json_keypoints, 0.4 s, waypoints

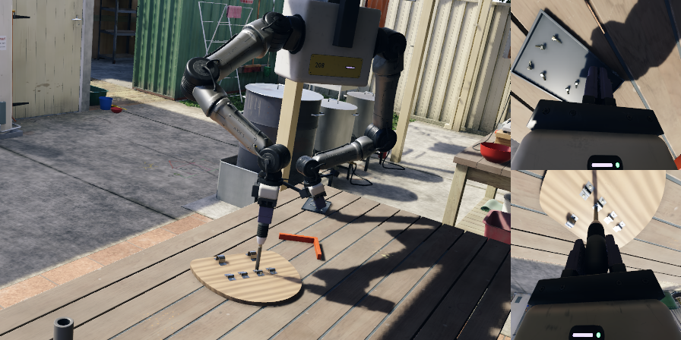R 456 -375 188, 0 0 -100, 87 -49 0, 31. L 3 94 22, 9 45 -89, 98 -19 0, 2. Base. Camera 1803 -1072 801, -86 41 -30, 39 91 13
{"right": {"points": [456.2, -375.4, 308.4, 433.4, -363.0, 188.5, 478.1, -387.8, 188.4]}, "left": {"points": [-7.9, 39.7, 129.1, 13.4, 91.4, 22.4, -8.0, 95.6, 22.4]}, "base": [0.0, 0.0, 0.000]}

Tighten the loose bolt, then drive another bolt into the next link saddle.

{"right": {"points": [455.3, -375.6, 303.9, 446.3, -370.8, 183.9, 463.8, -380.5, 183.9]}, "left": {"points": [-7.5, 40.1, 128.1, 14.4, 91.8, 21.4, -8.4, 96.2, 21.4]}, "base": [0.1, -0.2, 0.000]}
